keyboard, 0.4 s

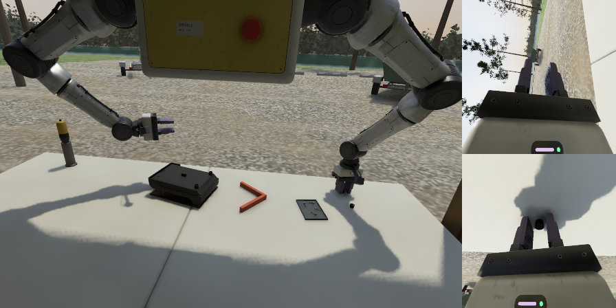R 468 509 851, 0 100 0, -99 0 -13, 26. L -226 292 927, 95 0 31, 0 100 0, 26. Base. Camera 1287, 1 40 92, 100 -3 0

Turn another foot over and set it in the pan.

R> x26
